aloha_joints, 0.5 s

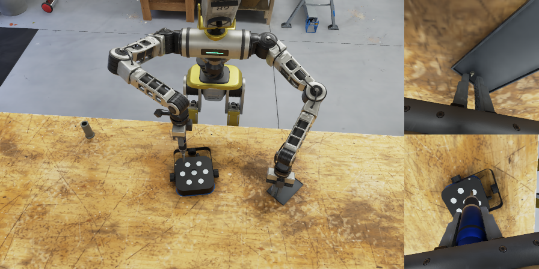R joints 112 28 -109 91 -71 82 -32, 471 -112 260, 0 0 -100, -100 0 0, 34. L joints 72 45 -98 72 -105 49 -156, 567 299 20, 31 -5 -95, 17 99 1, 12. Torso joints 415. Base. Camera 1161 20 1245, -59 -4 -81, -7 100 0
[1.253, 0.789, -1.710, 1.254, -1.829, 0.857, -2.730, 0.11, 1.951, 0.491, -1.902, 1.586, -1.233, 1.427, -0.551, 0.31, 0.415, 0.000, 0.000, 0.000]

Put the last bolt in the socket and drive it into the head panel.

[1.253, 0.788, -1.710, 1.253, -1.830, 0.856, -2.729, 0.06, 1.953, 0.491, -1.901, 1.586, -1.231, 1.429, -0.552, 0.22, 0.415, 0.000, 0.000, 0.000]
